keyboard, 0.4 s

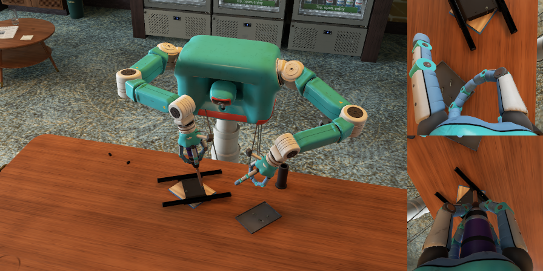R -22 944 1171, 21 98 -7, -96 19 -22, 22, tips 0 -15 122, 18 0 122, 0 20 122, -18 0 122. L 190 1048 1174, -49 86 13, -47 -39 79, 0, tips 0 6 110, 90 0 113, 0 -5 110, -89 0 114. Base. Camera 1156, 0 58 81, 100 -1 0

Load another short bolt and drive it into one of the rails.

R> a13 f18 s15 i3 e1 j11 x15 L> d5 f2 s8 i7 q14 l5 z4 index 3 0 -2 ring -2 0 -1
